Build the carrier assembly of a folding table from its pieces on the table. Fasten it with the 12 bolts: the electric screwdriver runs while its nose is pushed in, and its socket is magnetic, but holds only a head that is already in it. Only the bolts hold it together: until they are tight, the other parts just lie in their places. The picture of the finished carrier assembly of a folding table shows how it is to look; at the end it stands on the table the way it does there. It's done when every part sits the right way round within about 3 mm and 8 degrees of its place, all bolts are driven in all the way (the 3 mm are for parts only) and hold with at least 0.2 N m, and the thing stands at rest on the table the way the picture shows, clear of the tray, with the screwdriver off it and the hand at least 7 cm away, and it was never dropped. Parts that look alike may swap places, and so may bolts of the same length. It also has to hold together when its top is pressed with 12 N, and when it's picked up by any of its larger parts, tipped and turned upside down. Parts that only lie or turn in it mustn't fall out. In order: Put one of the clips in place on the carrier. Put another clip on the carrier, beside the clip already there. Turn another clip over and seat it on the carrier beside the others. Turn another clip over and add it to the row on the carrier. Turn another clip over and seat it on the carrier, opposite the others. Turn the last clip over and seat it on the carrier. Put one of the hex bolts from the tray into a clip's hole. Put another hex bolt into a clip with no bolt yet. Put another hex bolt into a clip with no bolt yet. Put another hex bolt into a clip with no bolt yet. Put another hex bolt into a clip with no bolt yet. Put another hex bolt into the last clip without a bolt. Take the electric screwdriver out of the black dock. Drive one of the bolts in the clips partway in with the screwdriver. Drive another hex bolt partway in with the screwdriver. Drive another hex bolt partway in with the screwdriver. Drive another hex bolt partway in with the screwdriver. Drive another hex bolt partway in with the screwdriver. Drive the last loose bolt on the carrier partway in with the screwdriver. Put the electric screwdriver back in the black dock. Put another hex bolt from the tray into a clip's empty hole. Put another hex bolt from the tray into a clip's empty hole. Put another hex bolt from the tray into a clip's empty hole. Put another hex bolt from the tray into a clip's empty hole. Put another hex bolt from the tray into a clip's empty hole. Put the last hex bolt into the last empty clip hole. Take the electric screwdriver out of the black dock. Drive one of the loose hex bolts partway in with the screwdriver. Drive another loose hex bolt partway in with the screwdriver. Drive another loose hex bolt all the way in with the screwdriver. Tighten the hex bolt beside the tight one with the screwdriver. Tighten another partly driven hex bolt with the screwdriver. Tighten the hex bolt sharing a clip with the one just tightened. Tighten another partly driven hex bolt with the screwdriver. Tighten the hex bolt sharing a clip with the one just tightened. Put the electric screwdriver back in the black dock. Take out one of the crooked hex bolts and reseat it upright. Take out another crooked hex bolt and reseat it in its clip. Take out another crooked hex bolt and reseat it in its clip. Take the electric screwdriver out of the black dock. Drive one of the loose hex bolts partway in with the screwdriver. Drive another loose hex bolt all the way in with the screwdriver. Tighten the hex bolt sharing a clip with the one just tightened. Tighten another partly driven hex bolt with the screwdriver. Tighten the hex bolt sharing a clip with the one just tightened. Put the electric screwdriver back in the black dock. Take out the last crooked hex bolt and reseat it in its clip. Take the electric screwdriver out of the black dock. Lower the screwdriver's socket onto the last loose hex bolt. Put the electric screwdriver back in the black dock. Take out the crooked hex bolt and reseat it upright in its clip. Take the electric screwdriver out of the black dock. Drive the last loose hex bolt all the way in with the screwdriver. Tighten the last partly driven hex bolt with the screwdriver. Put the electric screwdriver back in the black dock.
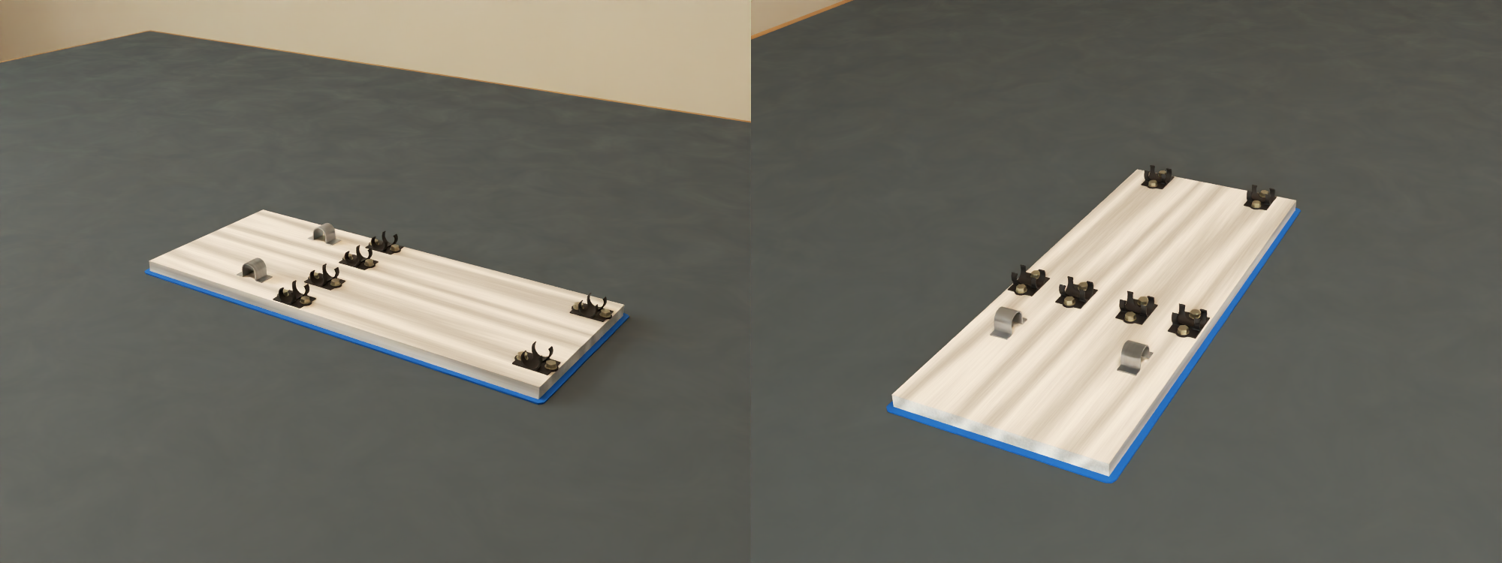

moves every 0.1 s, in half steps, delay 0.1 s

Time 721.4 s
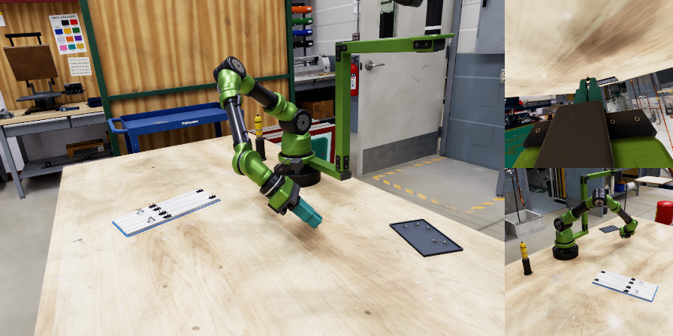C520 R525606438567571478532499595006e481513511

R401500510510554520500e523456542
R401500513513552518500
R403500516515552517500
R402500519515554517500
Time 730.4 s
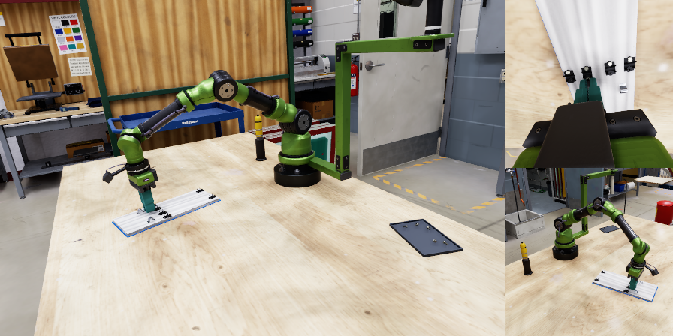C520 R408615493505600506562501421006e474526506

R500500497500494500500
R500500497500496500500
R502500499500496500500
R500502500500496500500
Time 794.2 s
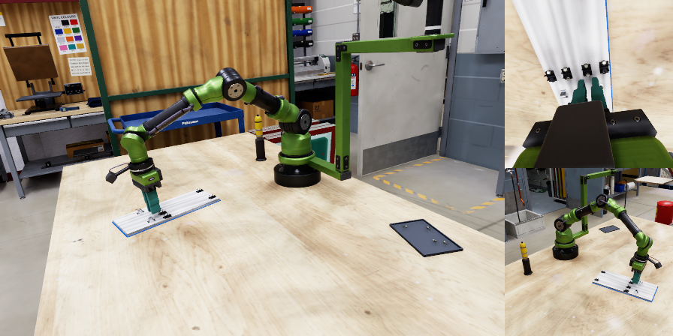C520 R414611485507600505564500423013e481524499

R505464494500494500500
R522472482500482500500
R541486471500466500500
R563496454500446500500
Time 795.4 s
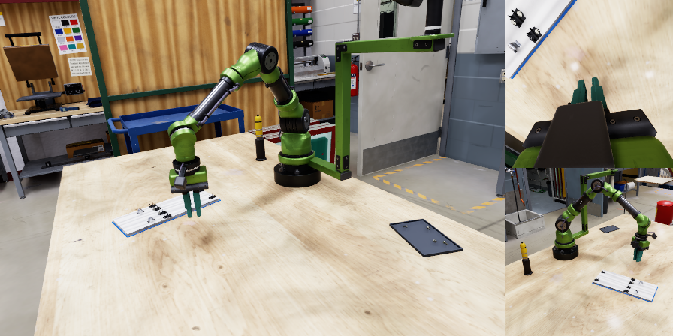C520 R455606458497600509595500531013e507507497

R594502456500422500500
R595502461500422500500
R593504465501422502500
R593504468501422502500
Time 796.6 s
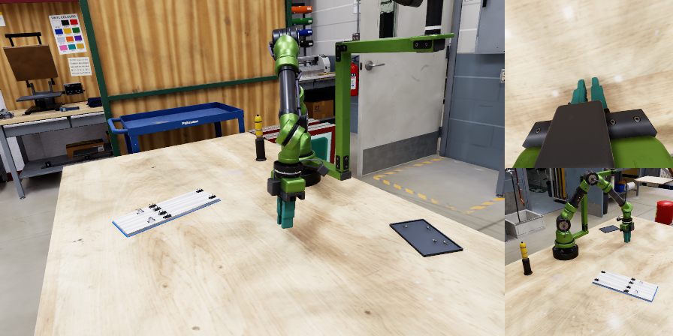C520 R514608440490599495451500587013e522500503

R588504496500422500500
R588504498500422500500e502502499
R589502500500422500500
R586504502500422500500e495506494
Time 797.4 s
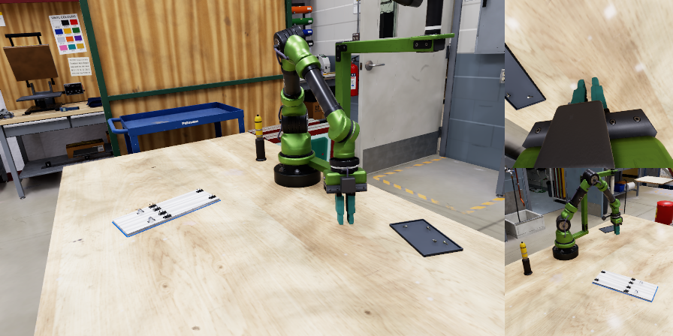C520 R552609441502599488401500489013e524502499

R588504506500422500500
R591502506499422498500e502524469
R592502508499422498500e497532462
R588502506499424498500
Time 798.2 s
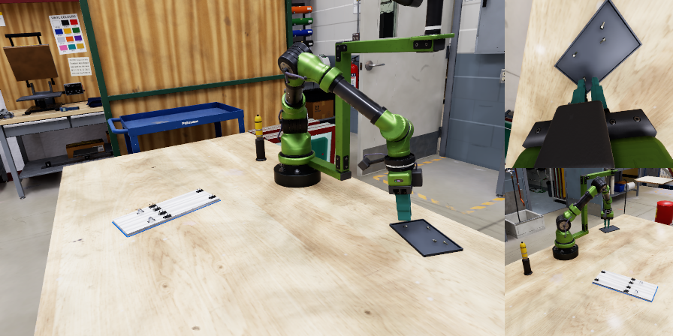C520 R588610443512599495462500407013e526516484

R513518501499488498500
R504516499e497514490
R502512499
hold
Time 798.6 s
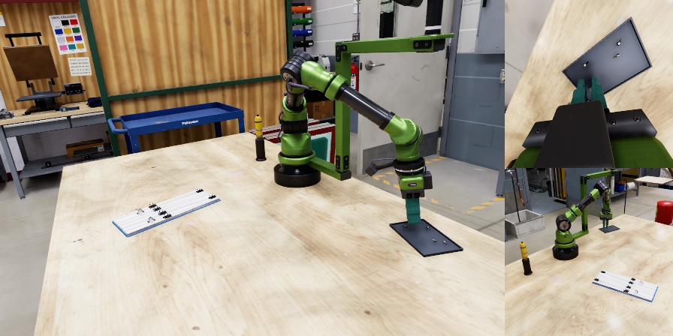C520 R591613443514599496471500404013e526519482

hold
hold
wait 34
R498500501499500496500
R498502501496500488500
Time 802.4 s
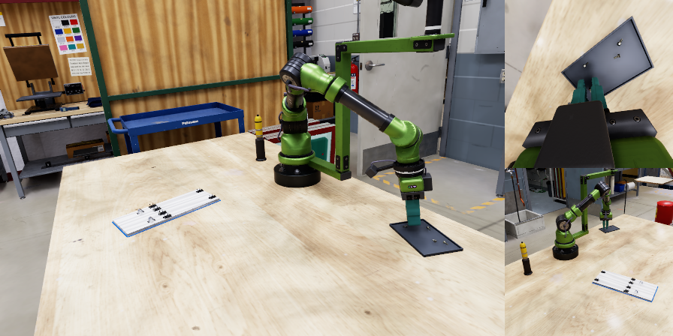C520 R591614443514599496470500405013e525519482

R497502502493500480500
R497500502492500476500
R496500501492502471500
R496502501491502474500
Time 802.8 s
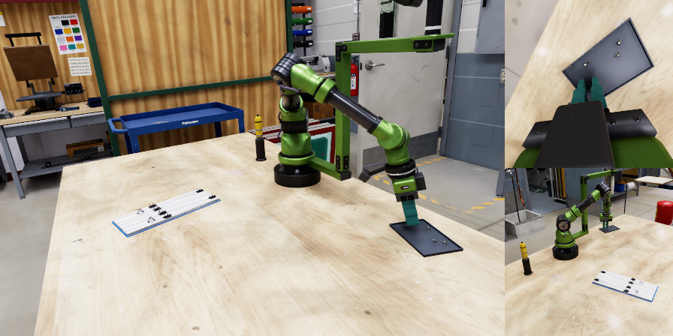C520 R591614444529595491470500405013e516518483

R497502502493500480500
R498502501497500490500
R498506501499500496500
R500510500
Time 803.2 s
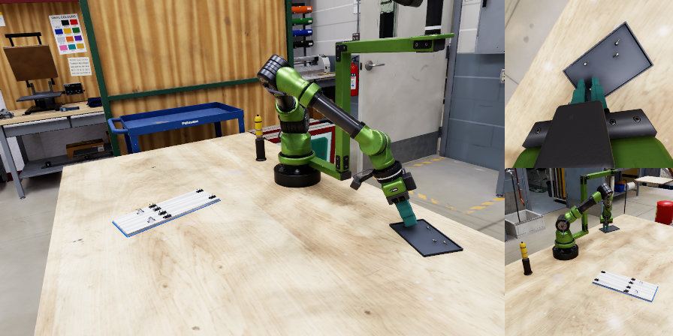C520 R590614444540591487469500405013e511519484

R500510500
R500506500
hold
R500502500
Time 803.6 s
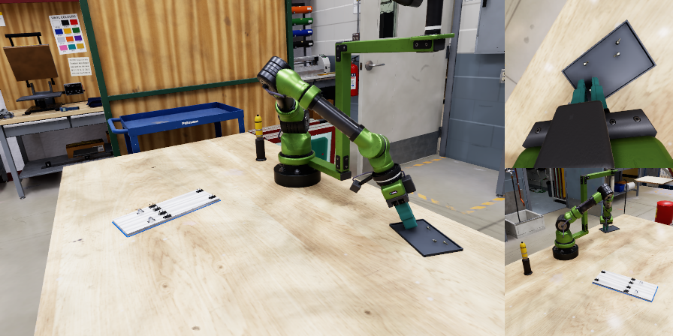C520 R590616444540591487469500405013e511520483

hold
hold
hold
Re521480509
hold
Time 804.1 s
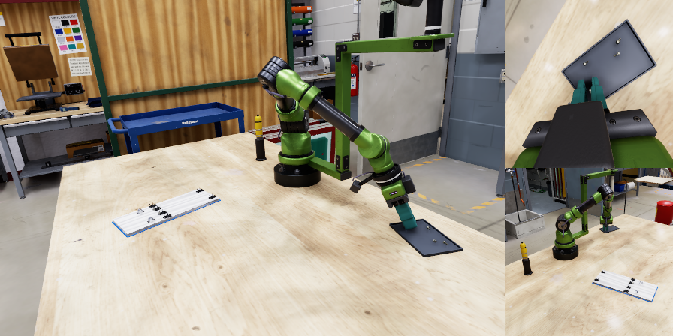C520 R590616444540591487469500405013e513519484

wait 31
R500500500500500500496
hold
R500500500500500500496
R500500500500500500504
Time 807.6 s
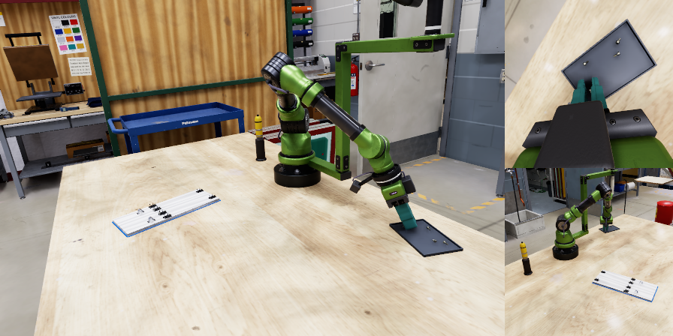C520 R590616444540591487469500405013e514518485

hold
R500500500500500500497
hold
hold
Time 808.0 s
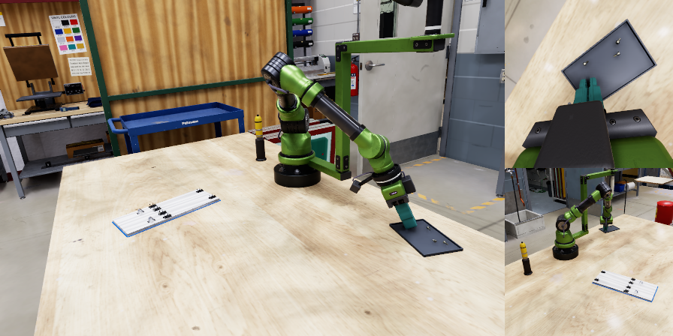C520 R590616444540591487469500405006e514518485

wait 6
R500498500
R500494500
R500490500
R500486500
R500486500500506500500
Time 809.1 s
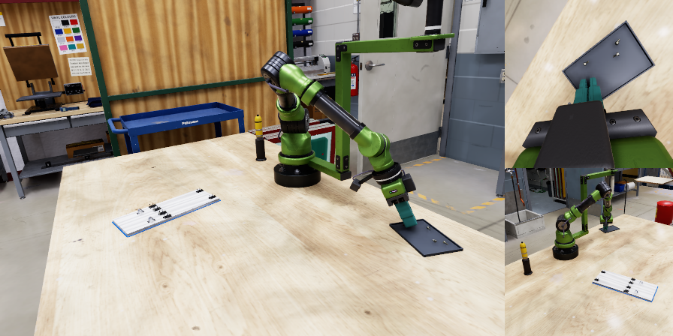C520 R590614444540591487469500405006e514517485

R499492498500514500500
R498498497500530500500
R498502497500552500500
R496500495500562500500
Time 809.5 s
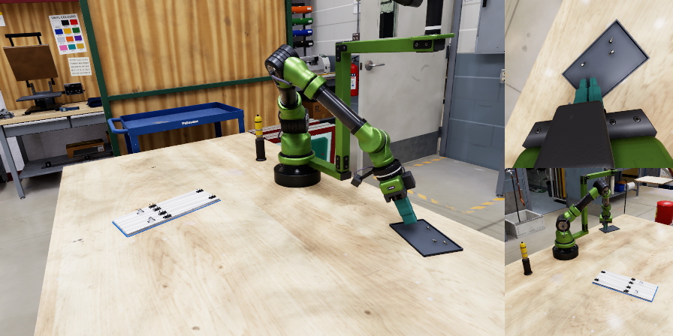C520 R589614444536591479449500414006e521510490

R496498495499556498500
R496498495500548500500e550478525
R496498498500546500500e520494508
R496500498500552500500e505502496
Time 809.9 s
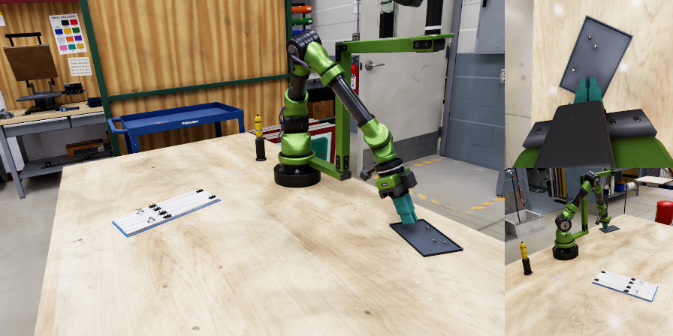C520 R589613443525591467421500439006e533504495

R496500498500564500500e505508489
R495500496499572498500e504516482
R492498496499582498500e504526472
R490500497500590500500e503538460
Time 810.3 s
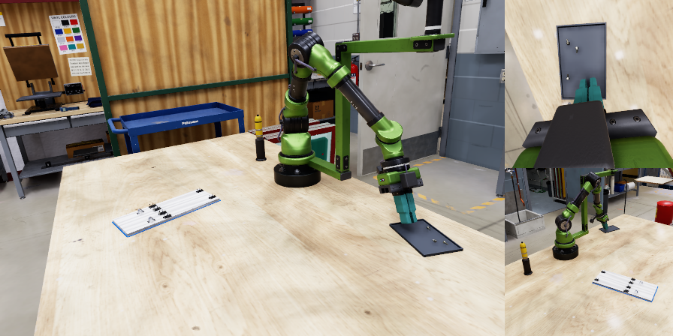C520 R587613442506591458401500486006e534508491

R490500500500594500500e505550452
R491500504500592500500e504560448
R491500504500584500500e502564452
R491500504500572500500e501560457
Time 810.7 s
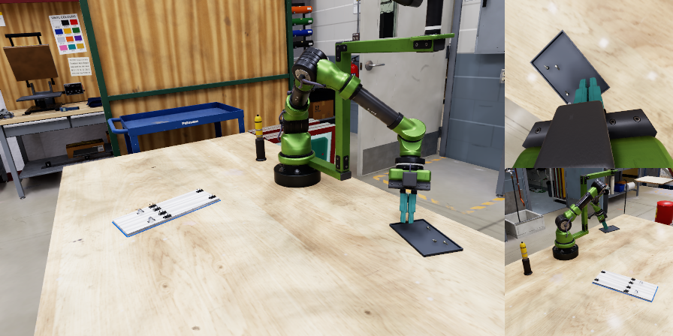C520 R586613442479591464414500550006e534520481

R494502505498552501500e502546472
R495504504498530501500
R500506503500512500500e499520488
R500508500
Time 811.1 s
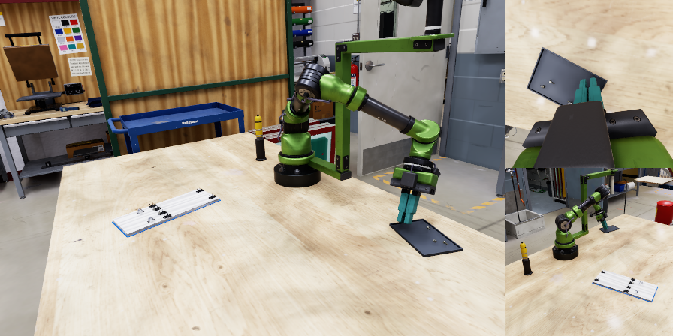C520 R585614443470591470430500571006e534527477

R500512500e495518489
R500512500
R500508500e494516492
hold
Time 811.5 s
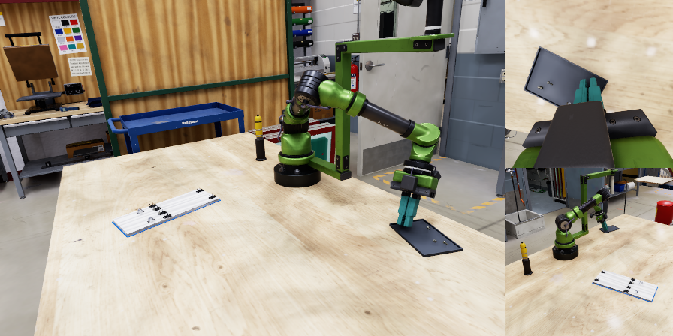C520 R585616443470591470430500571006e533530475

R500502500e496510495
hold
hold
hold
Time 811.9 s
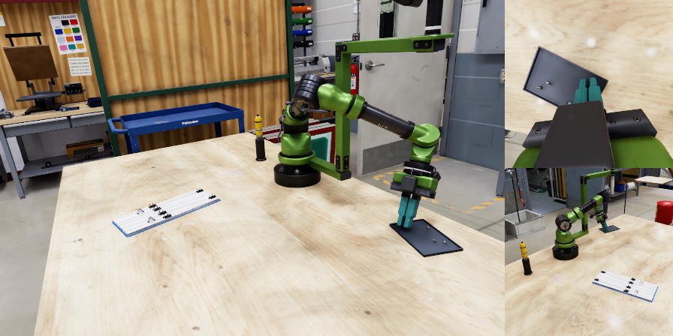C520 R585616443470591470430500571006e533531474

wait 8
R500500500500500500508
hold
hold
hold
hold
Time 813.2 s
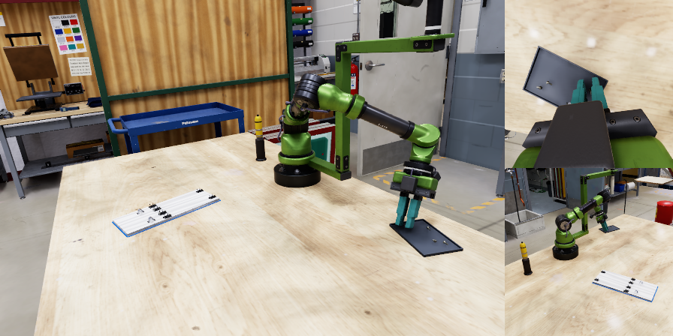C520 R585616443470591470430500571014e533531474

R500498500
R500496500
R500492500
R500488500
R500490500502500499500
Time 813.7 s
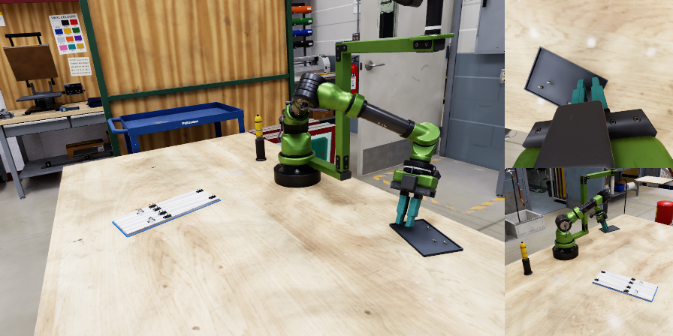C520 R585615443470591470430500571014e533531474

R500494500503500498500
R501498502509500491500
R502500503514500485500
R502500503520500480500
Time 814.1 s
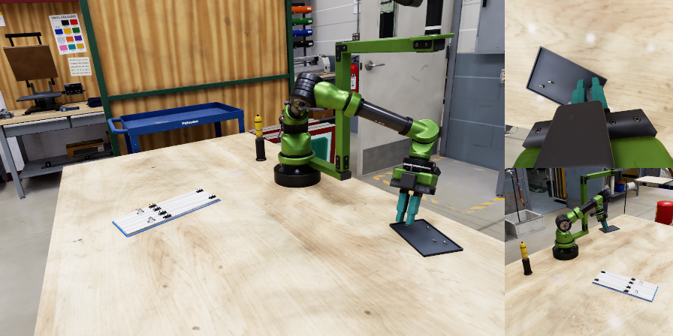C520 R585614444476594476430500571014e529531474

R504498502524500478500
R504498502526500474500
R504498505526500474500
R504498505526500474500
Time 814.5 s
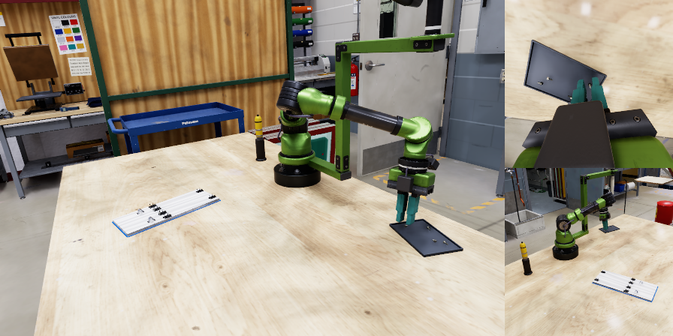C520 R586613444493600493430500571014e519536473

R505498504526500474500
R504500502526500474500
R502498503526500474500
R502498503526500474500
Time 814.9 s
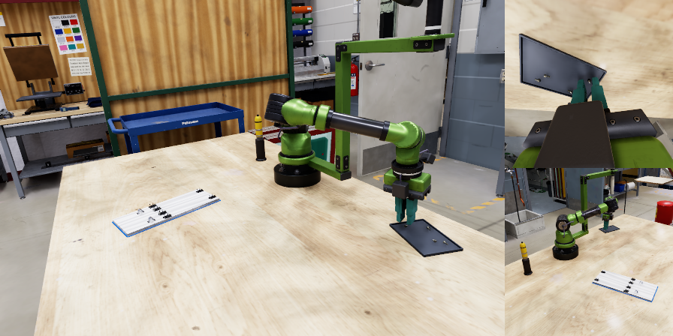C520 R587613445513598513430500571014e511543472

R501498502526500474500
R501500502526500474500
R502498503526500474500
R502498503526500474500
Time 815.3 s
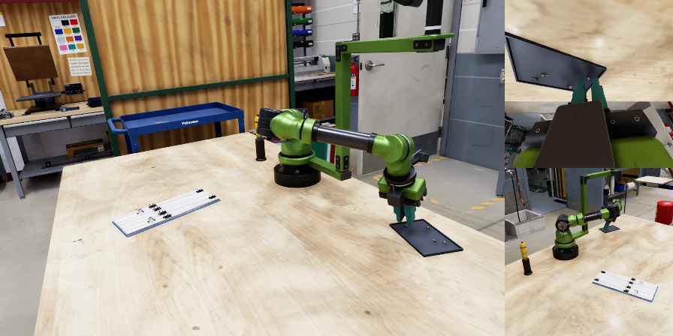C520 R587613445531590531430500571014e506551472

R501500502526500474500
R501500502526500474500
R501498502526500474500
R501498502527500476500
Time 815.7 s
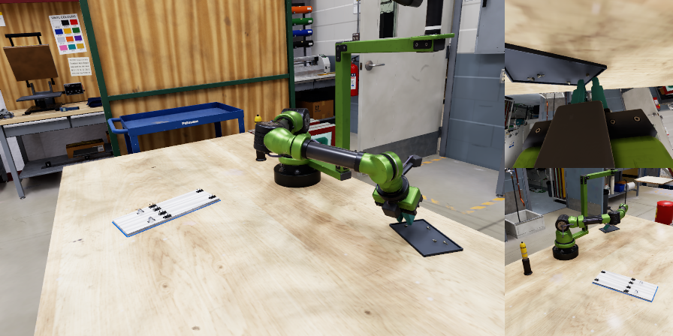C520 R587612446547575546430500571014e503560471

R503500500525500477500
R504500502524500475500
R501500502526500474500
R501500502526500474500
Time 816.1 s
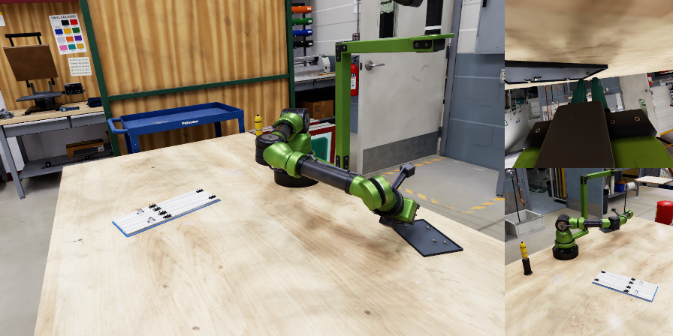C520 R588612446559555559430500571014e504569471

R501500502524500475500
R500500500520500480500
R500502500515500487500
R501504502509500491500
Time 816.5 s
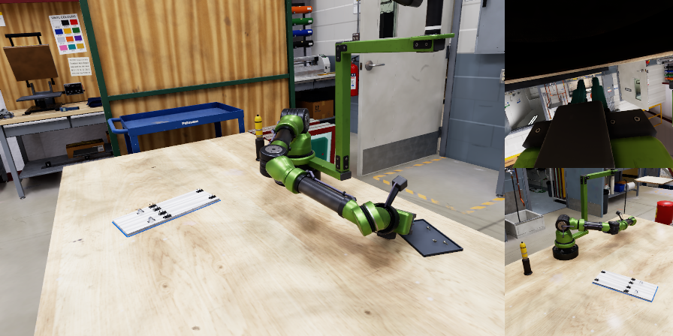C520 R588612446566536566430500571014e507576471

R500506500504500495500
R500508500
R500508500
R500508500
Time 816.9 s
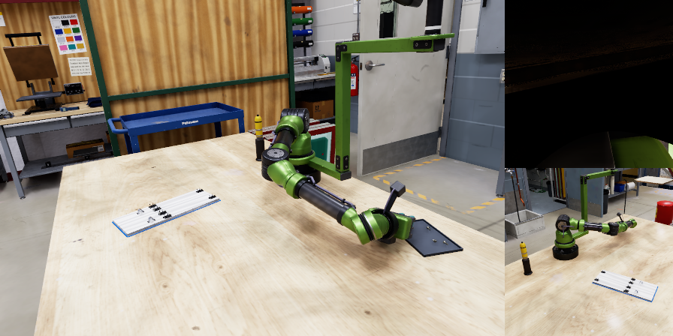C520 R588614446567533566430500571014e507578471

hold
R500502500
hold
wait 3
Re551366478
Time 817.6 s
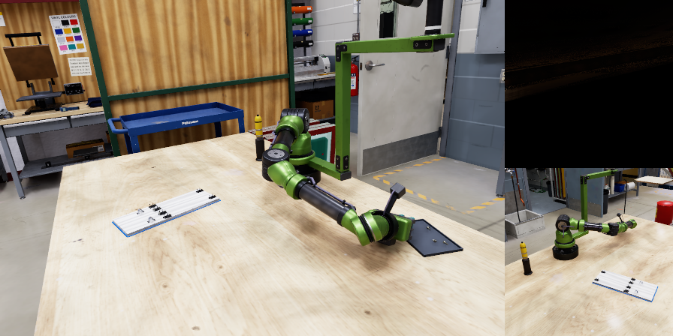C520 R588614446567534566430500571014e507578471

hold
hold
hold
hold
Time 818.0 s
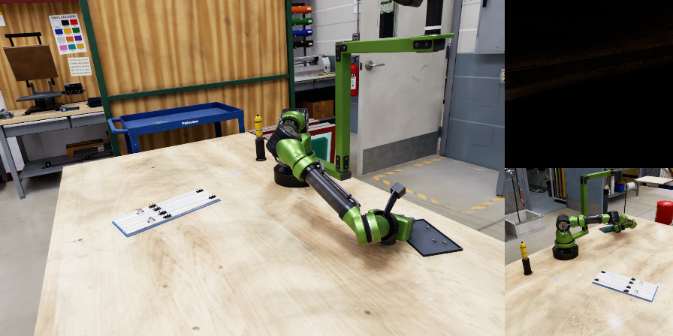C520 R588614446567534566430500571014e514561468

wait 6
R500500500500500500486
hold
hold
hold
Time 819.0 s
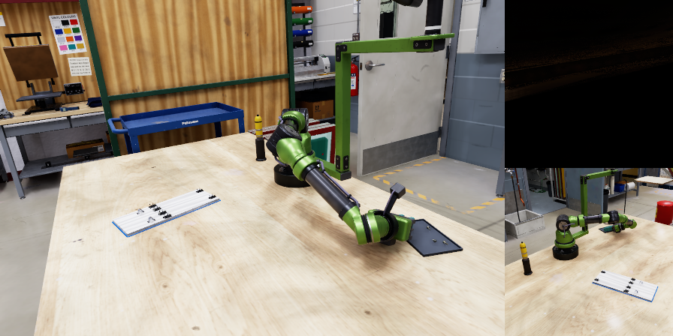C520 R588614446567534566430500571006e514561468

hold
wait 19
R500496500
R500490500
R497478500
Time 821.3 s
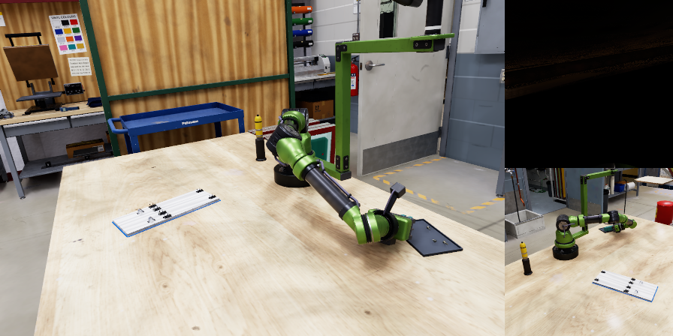C520 R588613446567534566430500571005e513561468

R494468499500502500500
R483470497500510503500
R465480496496518505500
R440490492491528509500
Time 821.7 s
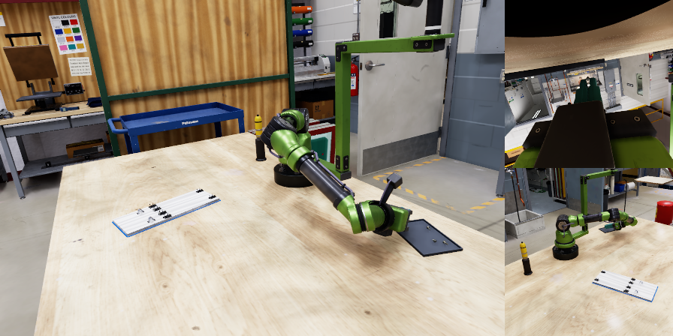C520 R584608446571536561435500576005e507554471

R417496488489538513500
R405500488492546516500
R400500488493550517500
R399498489492550520500e424436579
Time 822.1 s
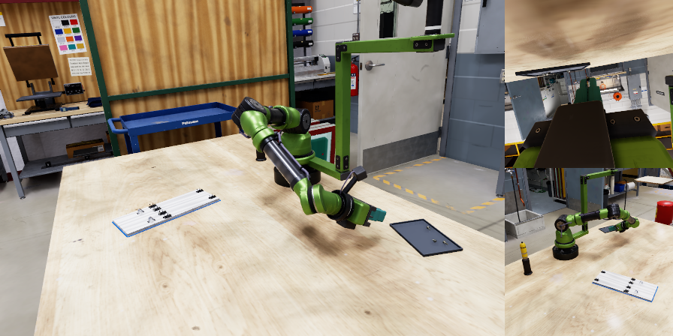C520 R565607443582547533463500593005e488540484

R399498489495550521500
R401498490497550520500
R403500491498550521500
R402500494501550522500
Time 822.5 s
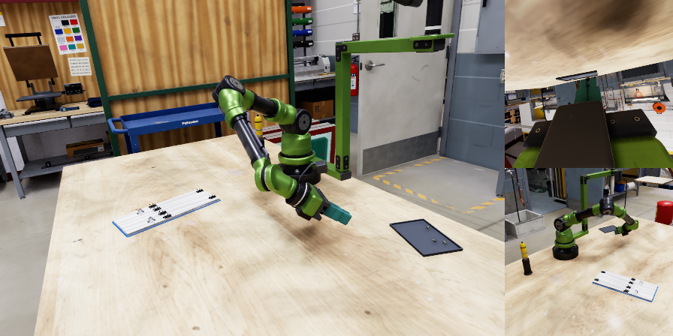C520 R543607441580561501500500600005e478527501

R402500497502550520500
R401498500504550519500
R401498503505550521500
R402498504507550520500
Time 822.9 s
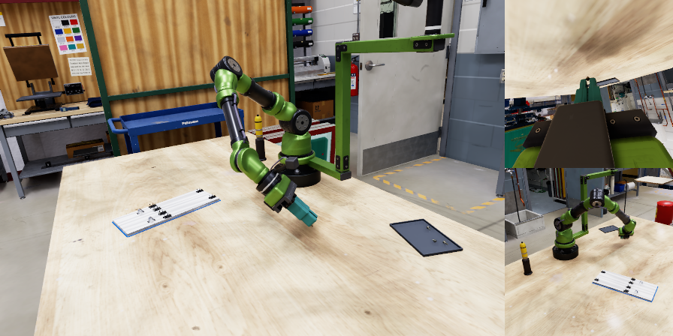C520 R522607441565572475537500593005e478515514

R403500509508550519500
R402500511512550516500e525462534
R403500516513550515500
R405500519516550515500
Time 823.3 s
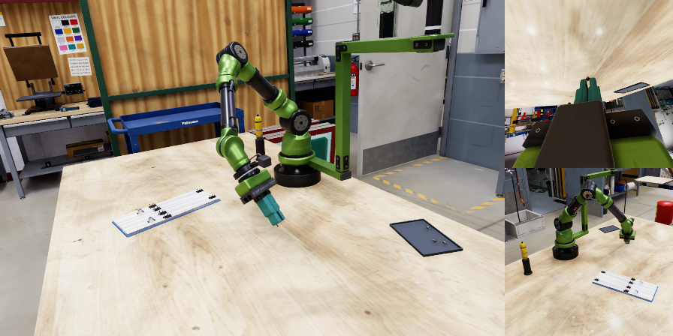C520 R501607443543581461568499573005e484506522

R405498522516550515500
R404500528517550513500
R403500533517550510500
R404500535519550509500
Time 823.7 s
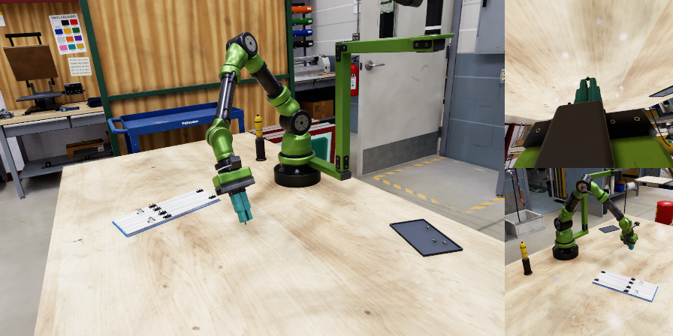C520 R480606449520589460590499543005e492501523

R404500538520550508500
R404500542520550508500
R405500546521550505500
R404500548521550502500
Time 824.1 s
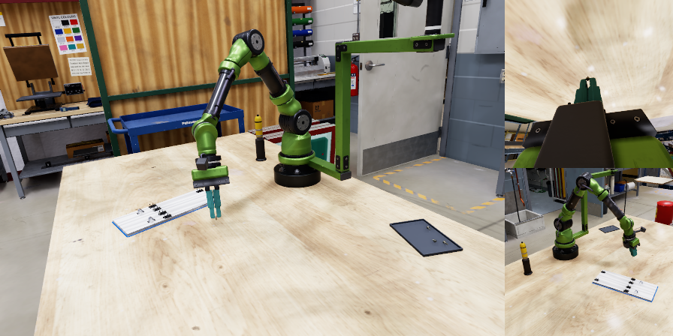C520 R460606458502595470600500507005e496499520

R403502550522550499500
R405502556520552498500e480518482
R406500561519552496500
R405500564518550494500
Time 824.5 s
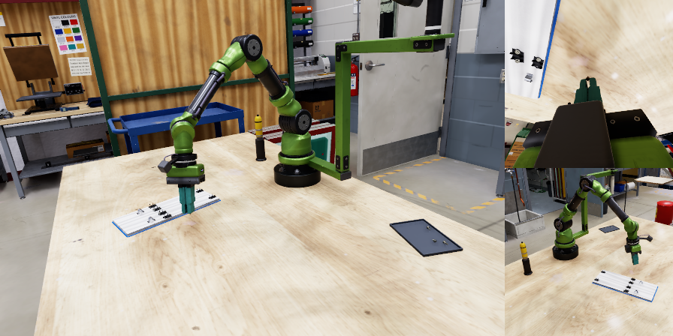C520 R439607470496599485595499469005e492503516

R405500564520550493500
R405502566519550492500
R408502567517548490500
R420502560515542489500
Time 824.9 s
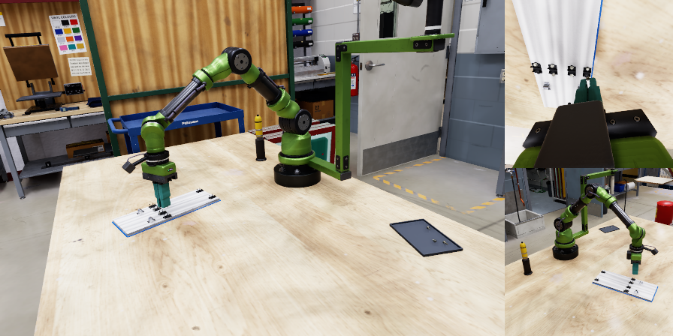C520 R419607484500600500577500437005e482513512

R437502546510534490500
R458508530505524494500
R478516518503512498500
R491516509
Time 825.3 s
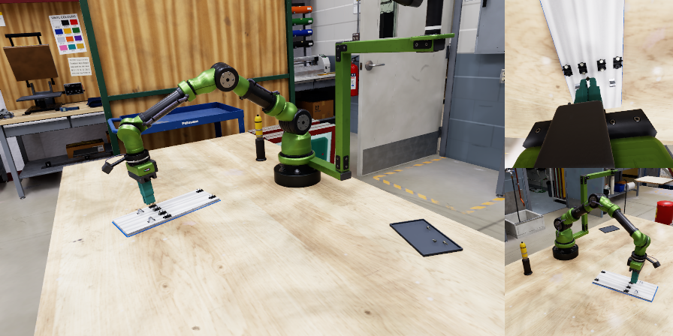C520 R409609491506600505564500423005e474521511

R497514502500502500500
hold
hold
hold
